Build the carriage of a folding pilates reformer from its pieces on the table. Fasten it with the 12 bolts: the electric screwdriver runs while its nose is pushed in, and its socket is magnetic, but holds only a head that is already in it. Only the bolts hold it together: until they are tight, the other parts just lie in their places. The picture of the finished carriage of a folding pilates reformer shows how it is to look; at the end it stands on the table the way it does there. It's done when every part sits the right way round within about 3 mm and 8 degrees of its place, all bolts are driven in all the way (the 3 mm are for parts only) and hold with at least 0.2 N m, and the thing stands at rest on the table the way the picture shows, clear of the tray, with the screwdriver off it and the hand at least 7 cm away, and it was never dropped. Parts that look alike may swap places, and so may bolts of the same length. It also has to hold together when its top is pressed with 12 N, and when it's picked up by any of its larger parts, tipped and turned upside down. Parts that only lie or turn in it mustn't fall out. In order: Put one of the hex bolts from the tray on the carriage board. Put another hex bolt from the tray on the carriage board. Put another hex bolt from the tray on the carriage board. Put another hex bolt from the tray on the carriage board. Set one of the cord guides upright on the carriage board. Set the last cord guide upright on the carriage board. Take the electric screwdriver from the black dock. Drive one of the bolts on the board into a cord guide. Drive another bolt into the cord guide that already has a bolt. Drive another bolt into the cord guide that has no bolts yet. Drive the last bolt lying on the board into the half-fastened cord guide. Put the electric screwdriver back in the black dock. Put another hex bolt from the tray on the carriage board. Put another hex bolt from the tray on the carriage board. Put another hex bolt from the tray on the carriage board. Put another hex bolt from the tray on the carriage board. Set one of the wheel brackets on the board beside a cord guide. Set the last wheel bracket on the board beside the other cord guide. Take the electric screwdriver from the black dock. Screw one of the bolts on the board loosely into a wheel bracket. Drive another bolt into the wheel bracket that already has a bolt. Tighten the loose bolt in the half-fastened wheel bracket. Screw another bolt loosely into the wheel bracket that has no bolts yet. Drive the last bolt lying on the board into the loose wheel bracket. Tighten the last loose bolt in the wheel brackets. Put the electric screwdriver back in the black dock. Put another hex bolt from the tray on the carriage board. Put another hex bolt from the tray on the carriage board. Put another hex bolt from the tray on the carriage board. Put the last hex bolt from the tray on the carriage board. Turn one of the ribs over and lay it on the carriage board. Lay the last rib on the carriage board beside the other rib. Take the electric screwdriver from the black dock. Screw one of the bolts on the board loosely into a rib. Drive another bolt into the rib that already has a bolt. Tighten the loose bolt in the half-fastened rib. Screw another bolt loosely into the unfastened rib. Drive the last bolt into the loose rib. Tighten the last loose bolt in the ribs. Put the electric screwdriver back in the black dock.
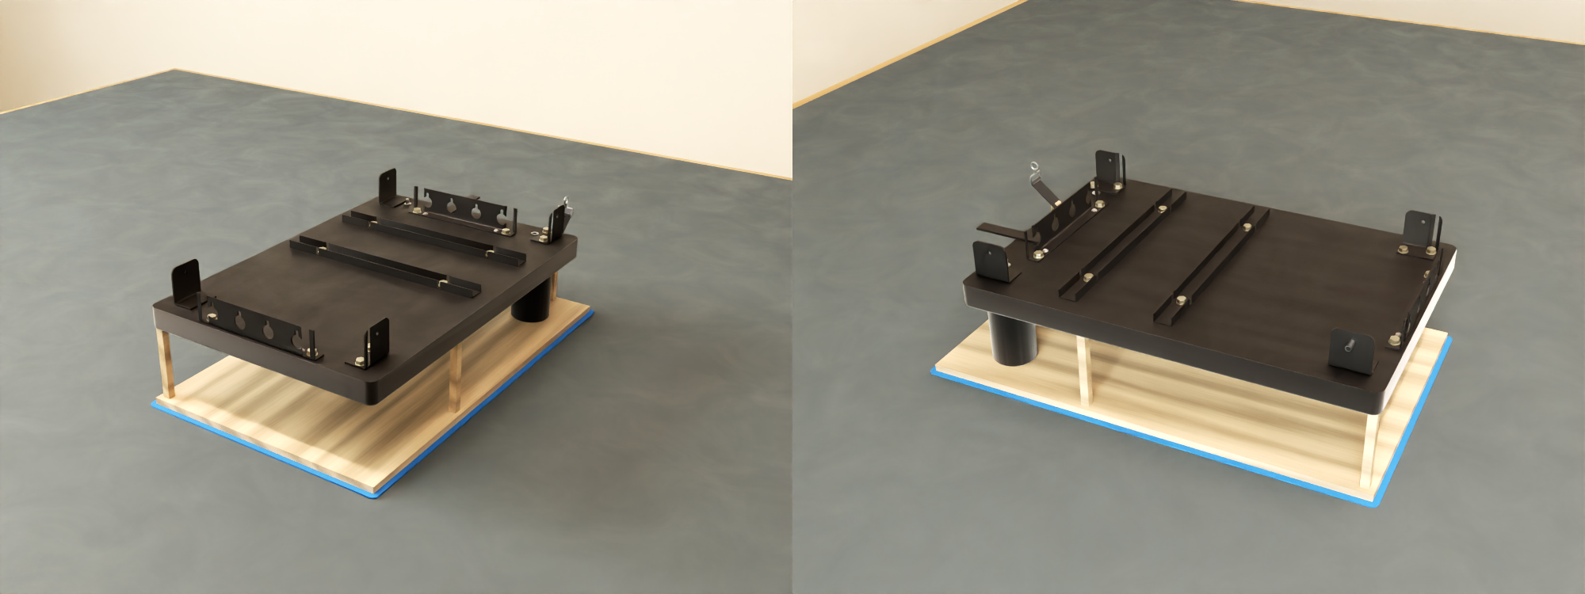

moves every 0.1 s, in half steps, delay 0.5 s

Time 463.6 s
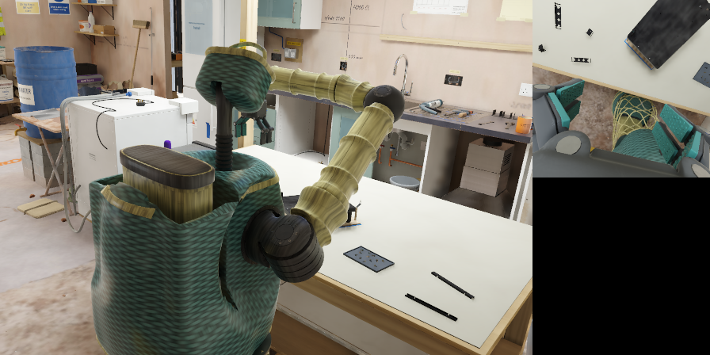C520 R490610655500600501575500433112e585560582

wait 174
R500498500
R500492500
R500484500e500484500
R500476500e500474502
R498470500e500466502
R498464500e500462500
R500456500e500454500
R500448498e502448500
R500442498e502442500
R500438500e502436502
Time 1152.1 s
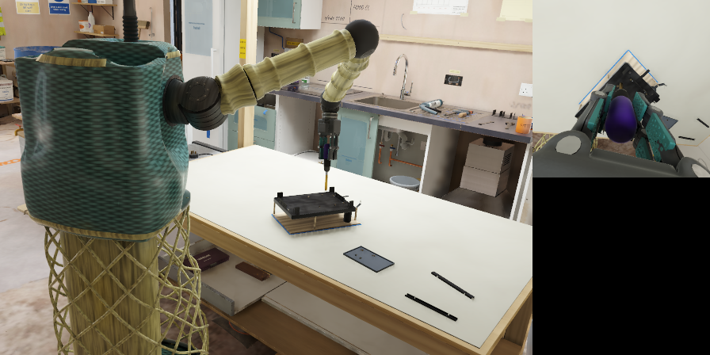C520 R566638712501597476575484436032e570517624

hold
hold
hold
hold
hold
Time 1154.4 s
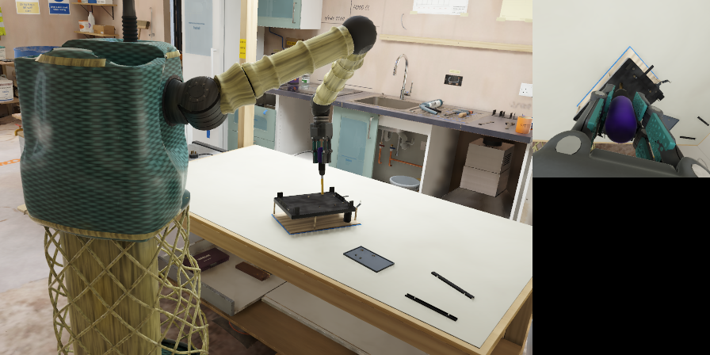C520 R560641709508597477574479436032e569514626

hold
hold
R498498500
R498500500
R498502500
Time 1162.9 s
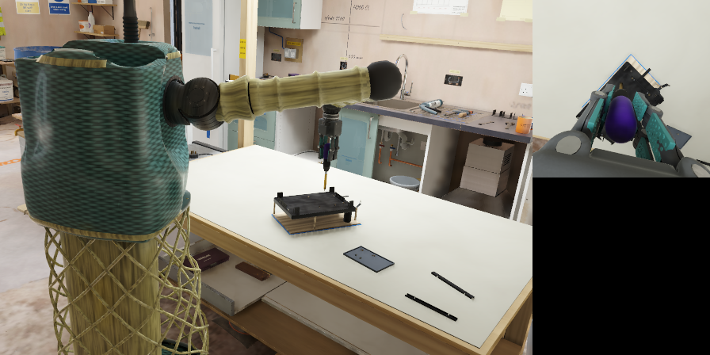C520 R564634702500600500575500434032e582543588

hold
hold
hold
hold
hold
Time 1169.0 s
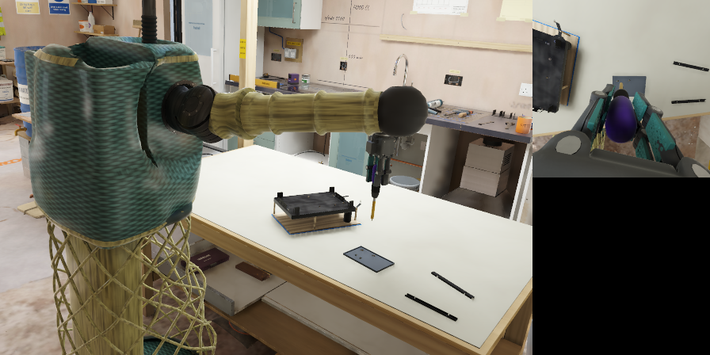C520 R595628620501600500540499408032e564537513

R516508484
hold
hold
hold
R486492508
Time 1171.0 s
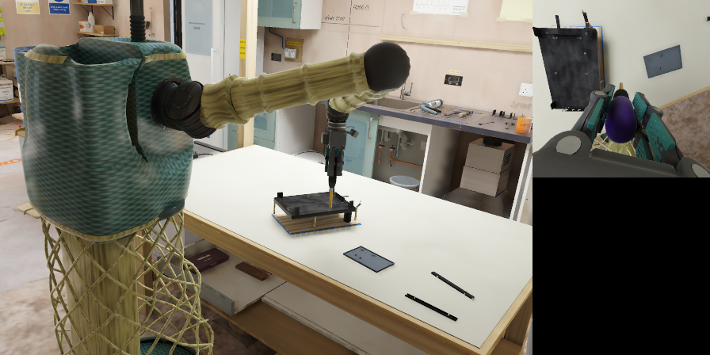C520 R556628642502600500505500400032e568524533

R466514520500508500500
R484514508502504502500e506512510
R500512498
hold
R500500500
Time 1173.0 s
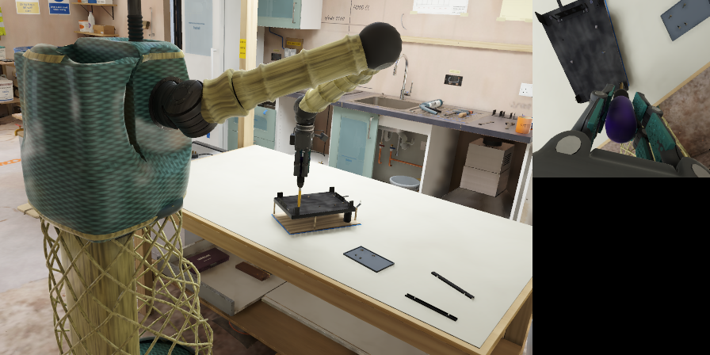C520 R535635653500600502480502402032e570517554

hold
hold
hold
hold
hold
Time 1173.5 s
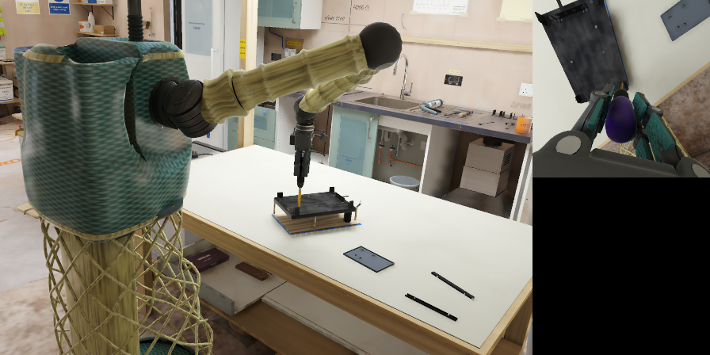C520 R535635653500600502480502402032e570517554

hold
hold
hold
hold
hold
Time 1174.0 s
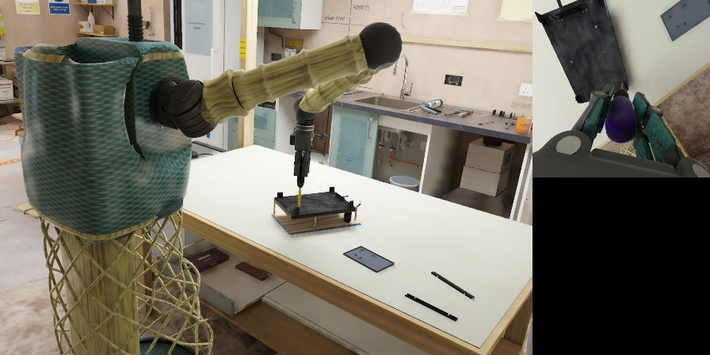C520 R535635653500600502480502402032e570517554

hold
hold
hold
hold
hold
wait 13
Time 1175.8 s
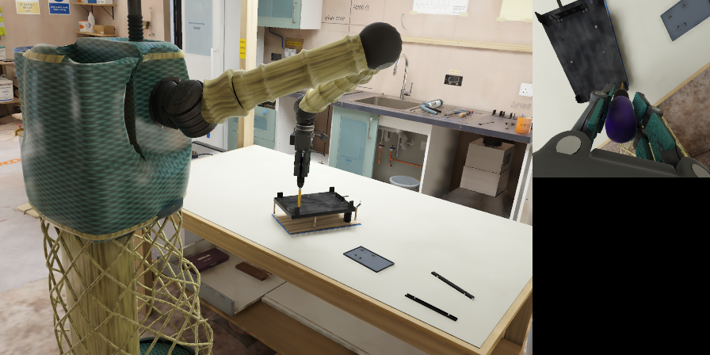C520 R535635653500600502480502402032e570517554

hold
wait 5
R496500502
R492504506
R490512510
R490518510
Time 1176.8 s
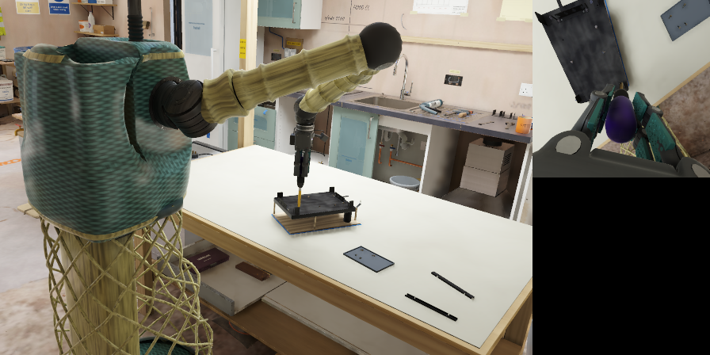C520 R535635653500600502480502402032e570517554

R492514506
R496510502
hold
hold
hold
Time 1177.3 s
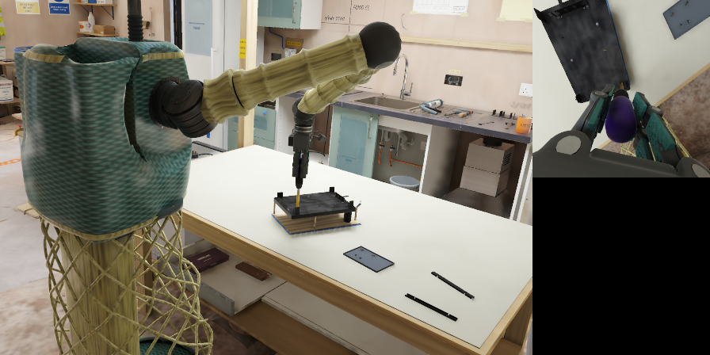C520 R533638655500600502480502402032e570517558

hold
hold
hold
hold
hold
hold
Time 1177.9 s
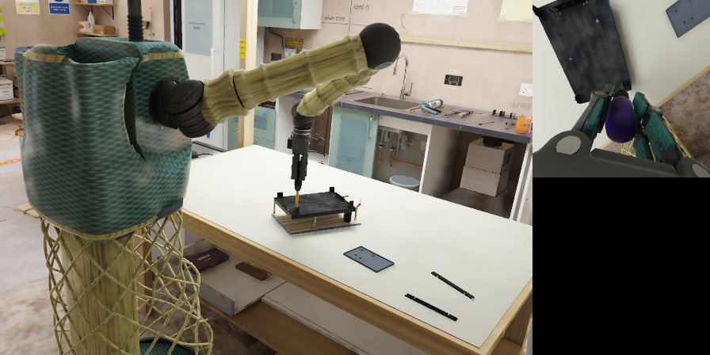C520 R533639655500600502480502402032e570518559

hold
hold
R500498500
R502500498
R502500496
R502500496498500498500
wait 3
R498500502
hold
R500500502
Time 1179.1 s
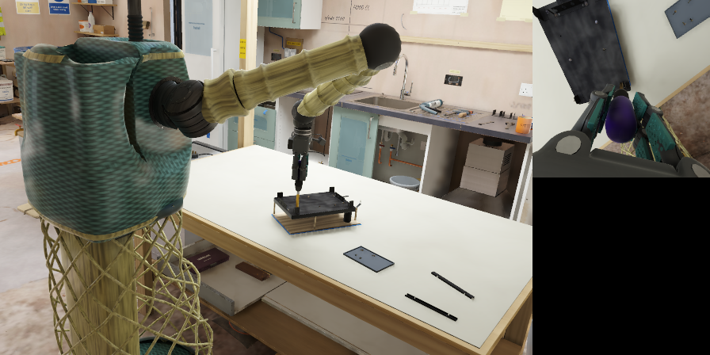C520 R534639654500600501480501402032e570518558

R500500502
R500500502
R500498502502500500500
hold
R498500500
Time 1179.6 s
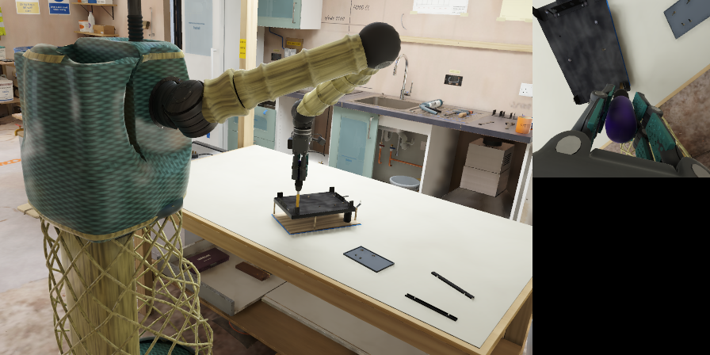C520 R534639655500600501480501402032e570517559

hold
hold
hold
hold
hold
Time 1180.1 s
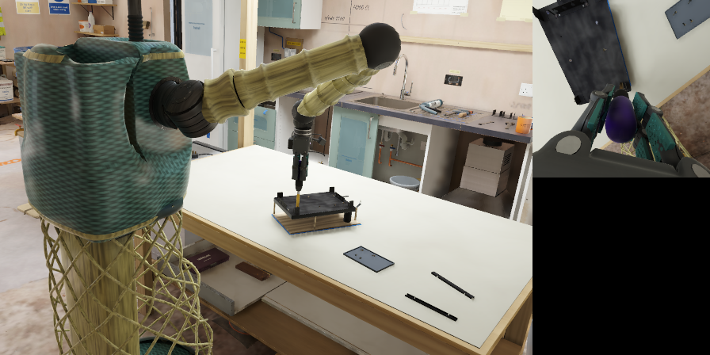C520 R534640655500600502480502402032e570518559

hold
Re484464520
hold
hold
R500498500
R500502498
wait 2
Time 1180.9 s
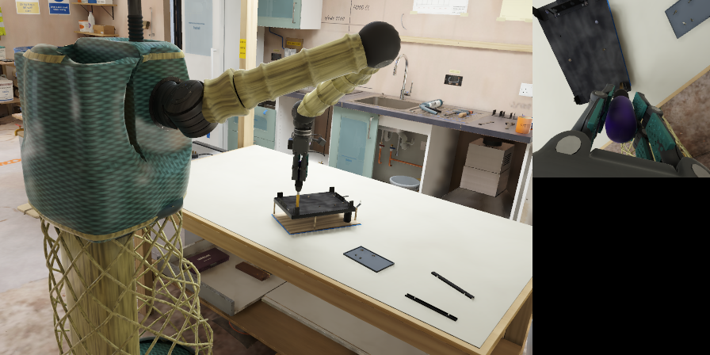C520 R534640655500600502480502402032e569513561

R498498502
R500500500
hold
hold
hold
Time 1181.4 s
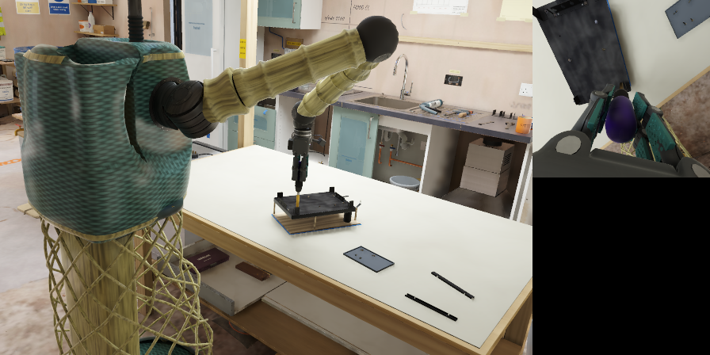C520 R534640655500600502480502402032e569513562

hold
Re494486512
hold
hold
hold
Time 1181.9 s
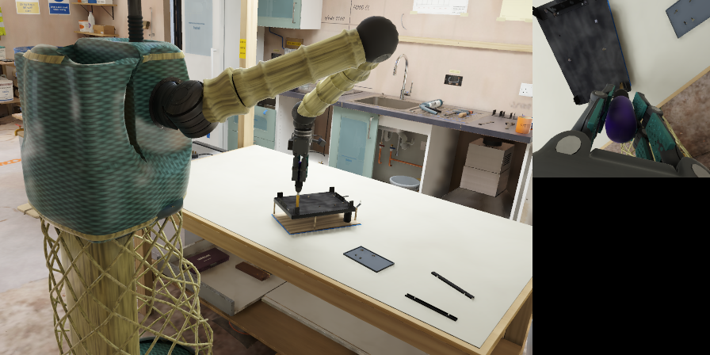C520 R534640655500600502480502402032e569514561

hold
hold
hold
hold
hold
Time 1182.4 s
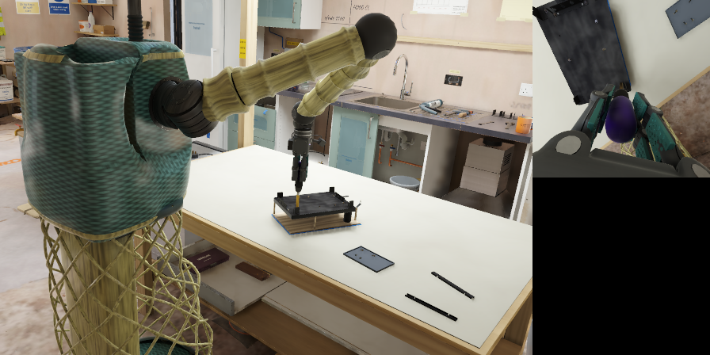C520 R534640655500600502480502402032e568512563

hold
hold
hold
hold
hold
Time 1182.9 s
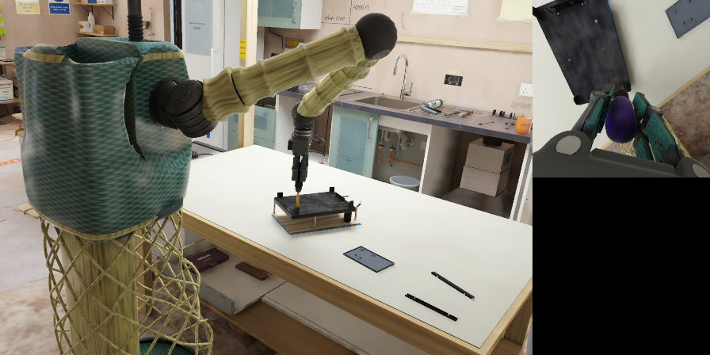C520 R534640655500600502480502402032e568512563

hold
hold
hold
hold
hold
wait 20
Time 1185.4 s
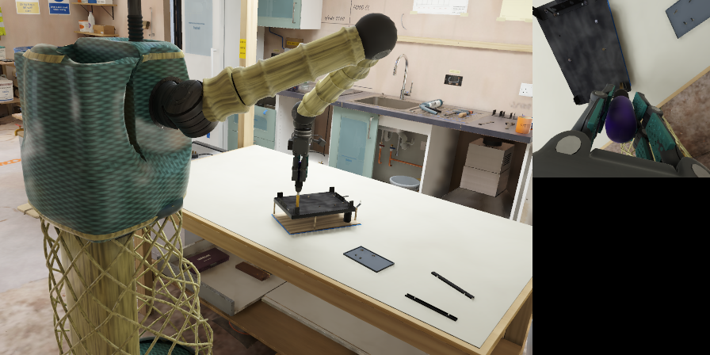C520 R534640655500600502480502402032e568512563

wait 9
R498498500
R496498498
R498500496
hold
R502500500
R502500502
R500500504
R498500504
R496500504
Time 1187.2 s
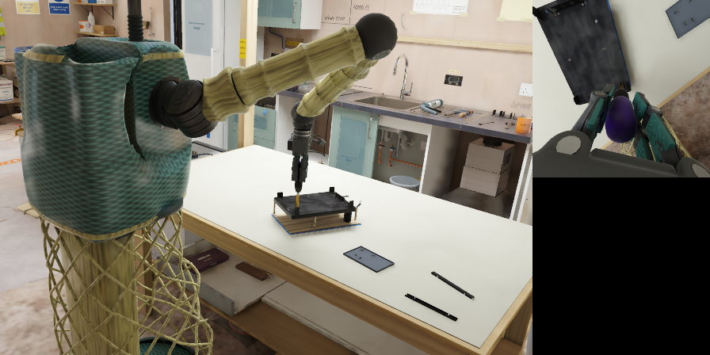C520 R534640654500600503480503402032e568512562

R496500502
R496500500
R498500498
hold
R500500498
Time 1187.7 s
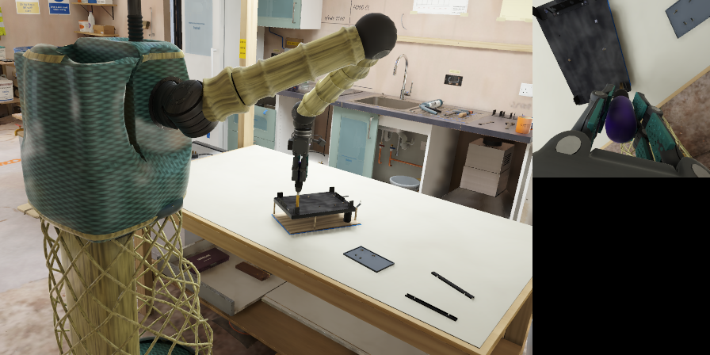C520 R533640655500600501480501402032e568512564

hold
hold
R500500500
hold
hold
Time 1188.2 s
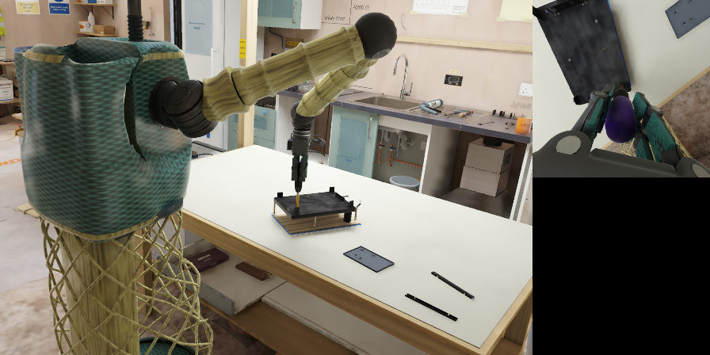C520 R533640655501600502480502402032e568512563

hold
R498500500
hold
hold
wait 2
Re486470522
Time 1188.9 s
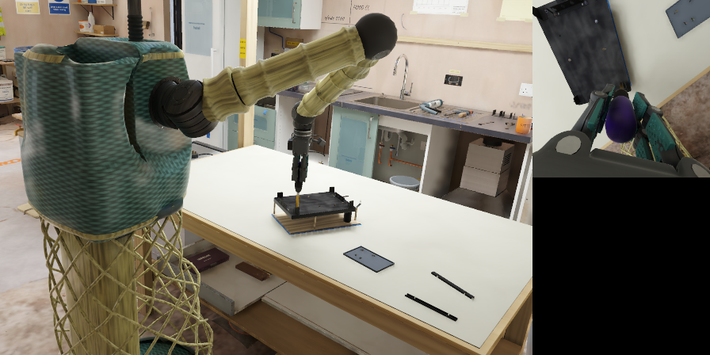C520 R534640655500600502480502402032e568512563

hold
hold
R498502500
R500508500
R500512498
R500510500
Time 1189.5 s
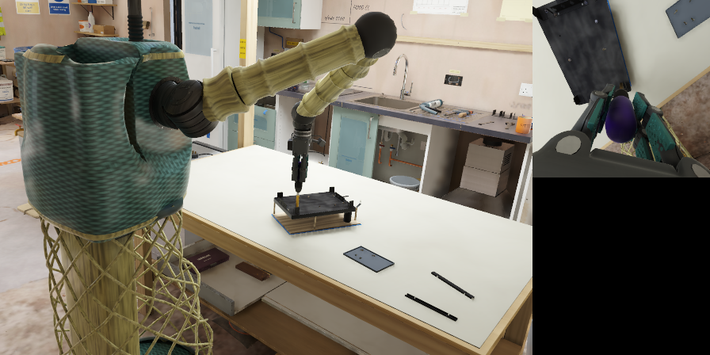C520 R534640655500600502480502402032e567508565

hold
hold
hold
hold
hold
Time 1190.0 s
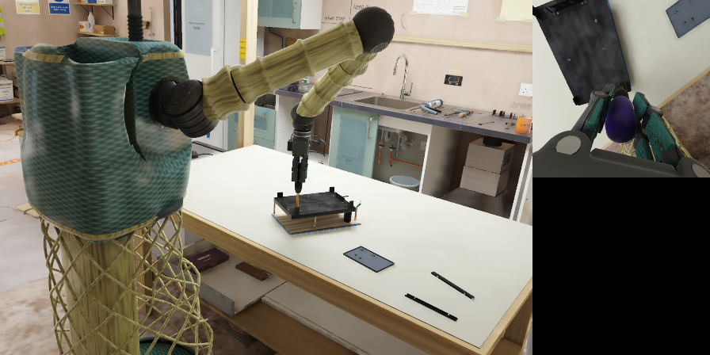C520 R533641655500600502480502402032e567508566

hold
hold
R500502500
R500498500
R498496500
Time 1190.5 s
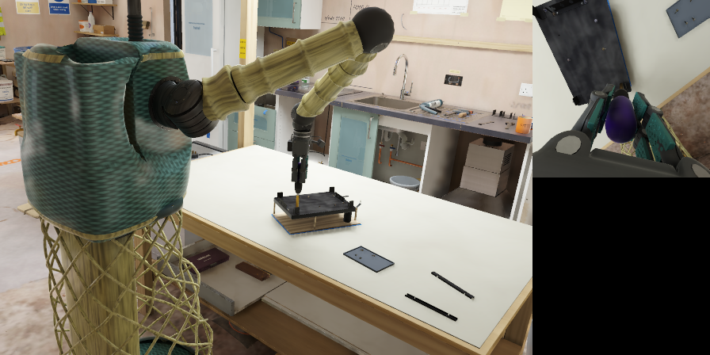C520 R533641655500600502480502402032e567508566

R498496500
hold
hold
hold
hold
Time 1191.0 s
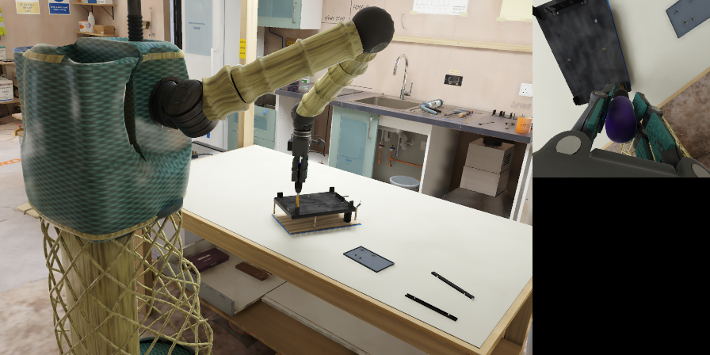C520 R533641655500600502480502402032e567508566

hold
hold
hold
hold
hold
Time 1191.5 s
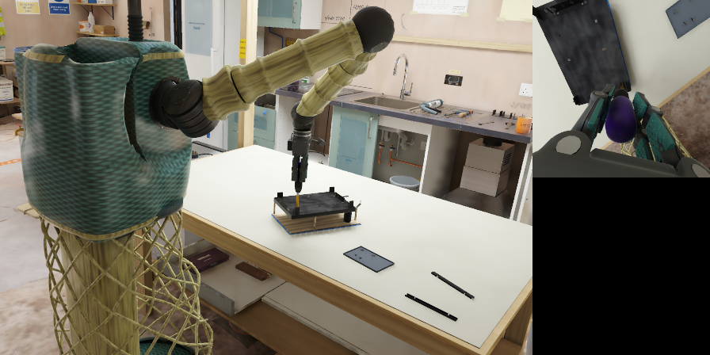C520 R533641655500600502480502402032e566508566

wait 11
R498494500
R498492500
R498488500
R500484502
R504484504498500500500
R512486510496500498500
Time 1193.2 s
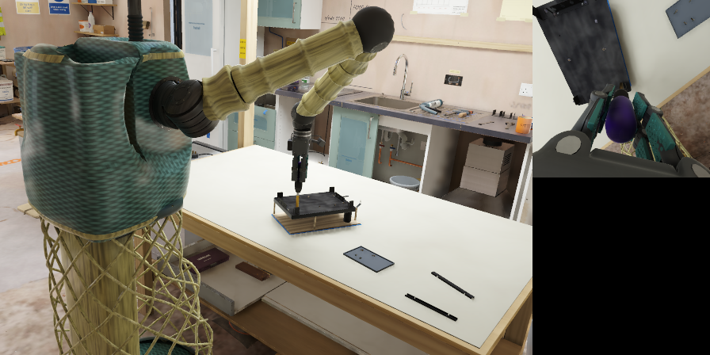C520 R533641655500600502480502402032e566508565

R520486522494500496500
R532488538490500494500
R545490551486500492500
R555490561484500490500
R559492563484500490500
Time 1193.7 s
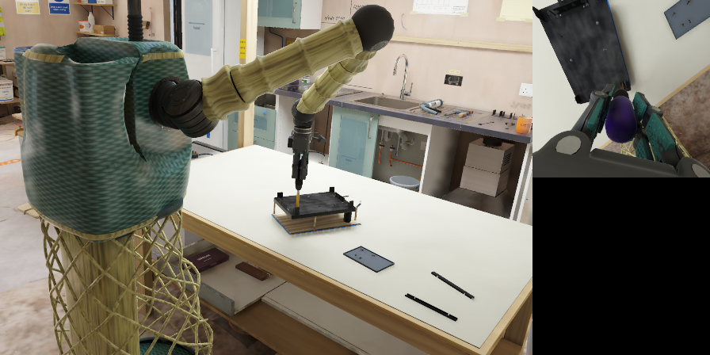C520 R534638655500600501480501402032e566506565

R551498555486500490500
R541500545488500492500
R528502530492500494500
R514504516496500496500
R506502506
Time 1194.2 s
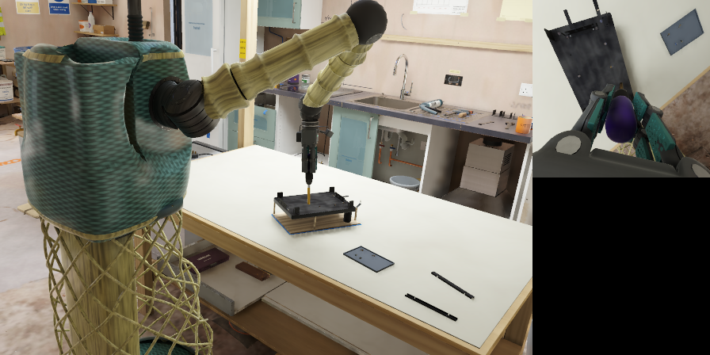C520 R546635668506599488480490403032e563503584

hold
R498498500
hold
hold
hold
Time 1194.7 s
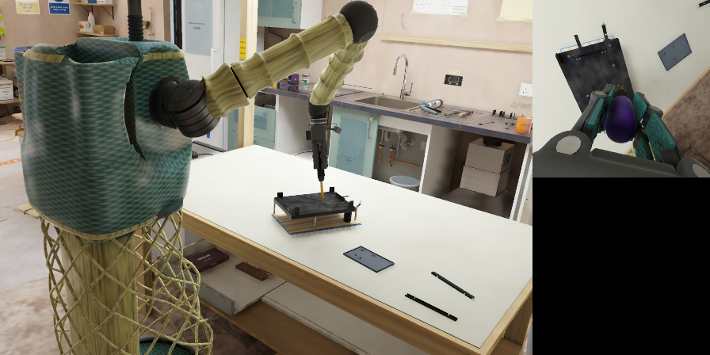C520 R555636677511597480479482404032e562504596

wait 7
R496502500
R494506502498500500500
R490510504
R488514506498500502500
R490514504
R494510502
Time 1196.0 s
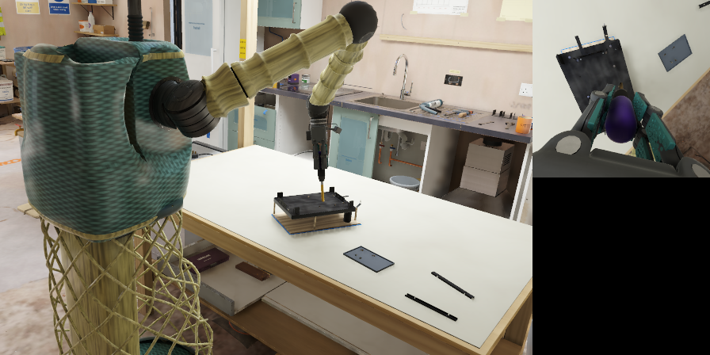C520 R555636677511597480479483404032e562505596

R498504500
hold
hold
hold
hold
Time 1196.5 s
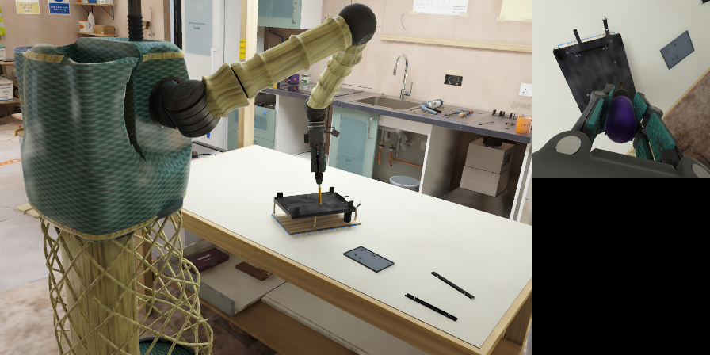C520 R553640678510597478479481404032e562507599

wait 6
R498500500
hold
R498502502
R498502500
R498502500
hold
R500502500500504500500
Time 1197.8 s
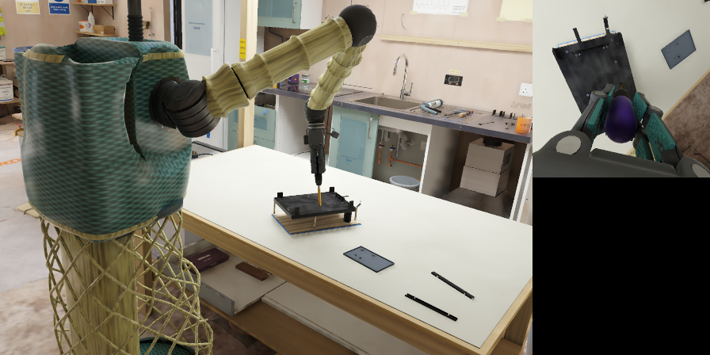C520 R553641678510597479479481404032e562507599

R500502500500510498500
R496502504498516494500
R492504514492522490500
R488508524486526484500
R486512528482526482500
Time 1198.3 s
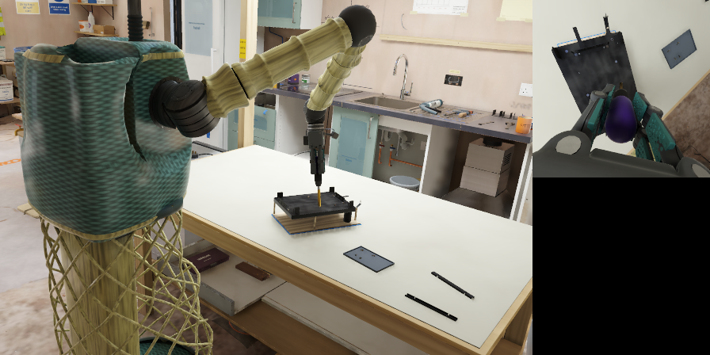C520 R553642678510597478478481404032e562507600

R488512526484524482500
R490512522490526480500
R492510514492518484500
R496506508494494498500
R500500502494474512500
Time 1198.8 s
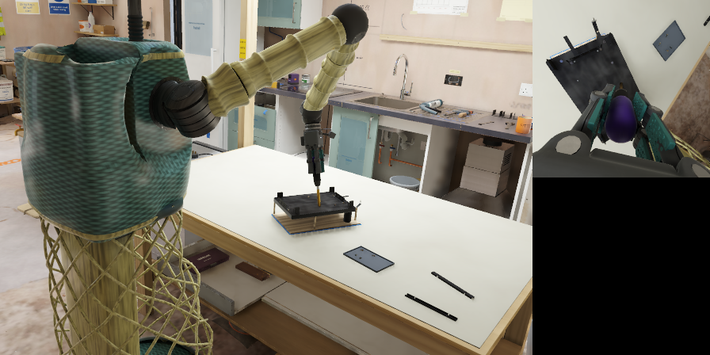C520 R551643682515593466456475414032e556507616

R502500498496466518500
R500498498496466518500
R498500500494466516500
R498500502492466516500
R500500502494468518500
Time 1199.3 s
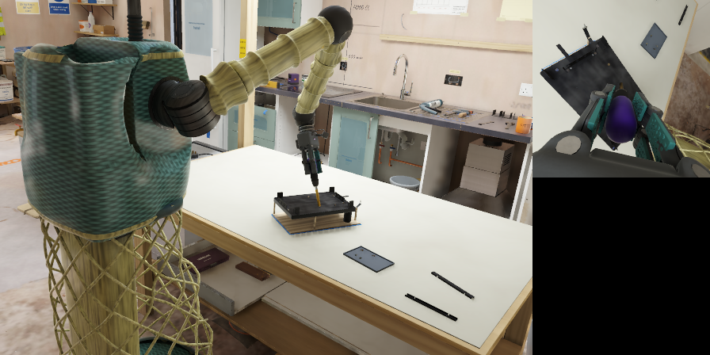C520 R549645686520588456452470418032e551509628

R500500500496468518500
R500500498496468516500
R500500500494466516500
R500500500494466518500
R500500500496478512500
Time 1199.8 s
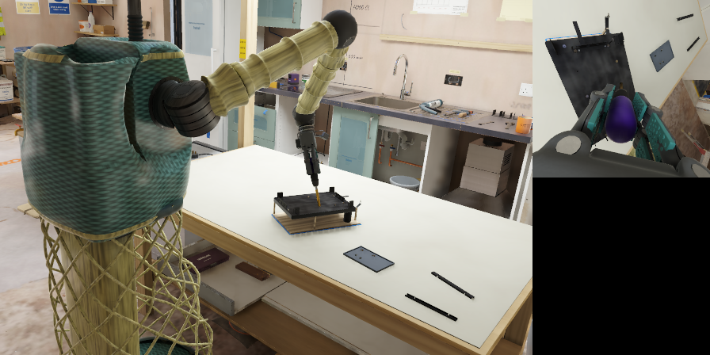C520 R549645686520588456486458410032e554512625

R500500498502504498500
R498500498506524488500
R498498498508530486500
R500498498510532486500
R502498494510534488500
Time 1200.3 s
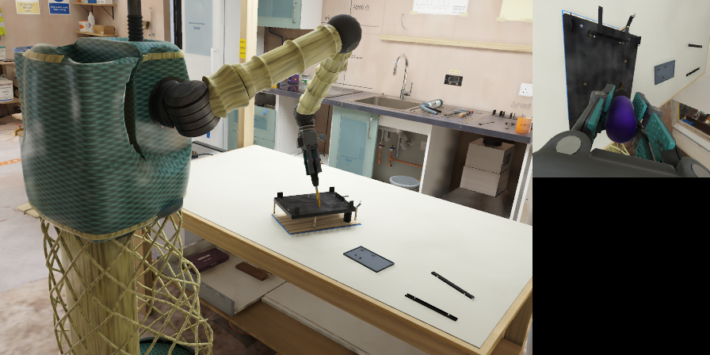C520 R550645686519588457518454413032e557514623

R504496492512532490500
R506492484518530492500
R508490478520528496500
R510490478520524498500
R510492480518516502500
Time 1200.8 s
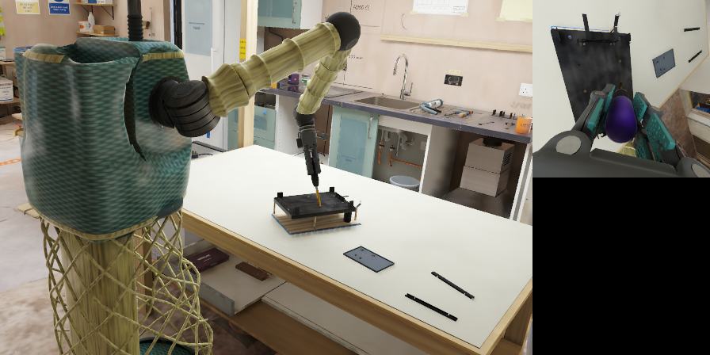C520 R550645685519589458488460409032e556512623

R510494480514500508500
R510494480512488510500
R508494480514480512500
R508496482512482512500
R504498490506490506500
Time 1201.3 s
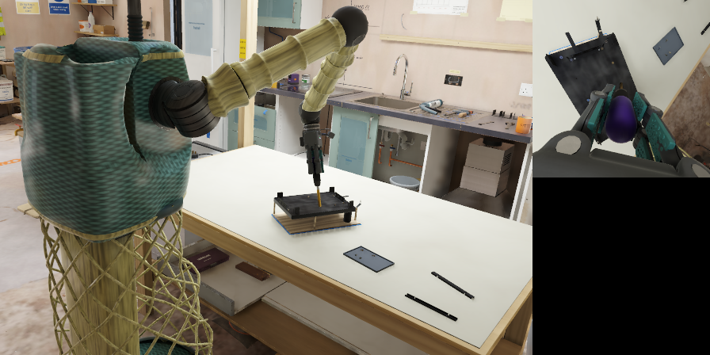C520 R552643680514595471465478409032e560508608

hold
hold
hold
Re530552468
hold
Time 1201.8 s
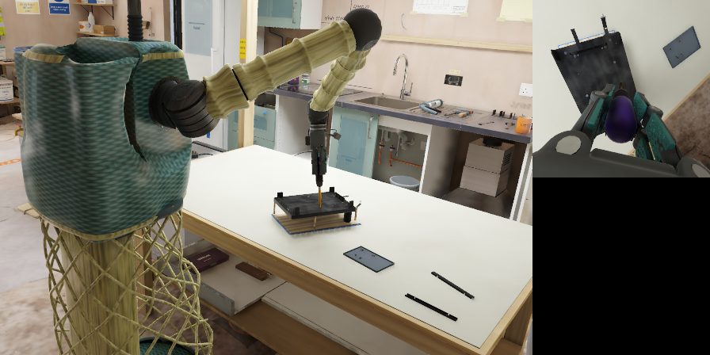C520 R554641675508598484479486403032e565509592

hold
hold
hold
R498498500
R500496498
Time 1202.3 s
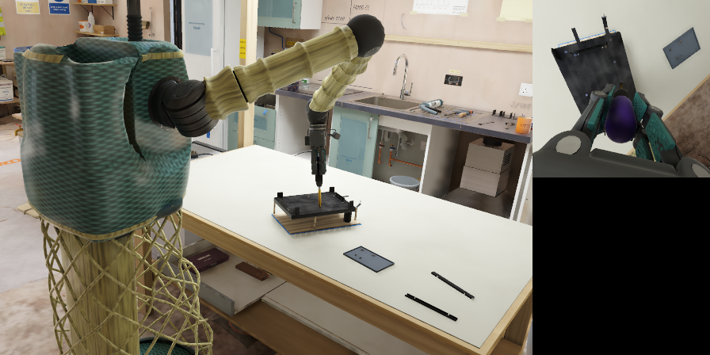C520 R554641675509598483479485403032e568516588

R500492498
R498488500
R498484502
R500482502500500500500
R506480494506500502500
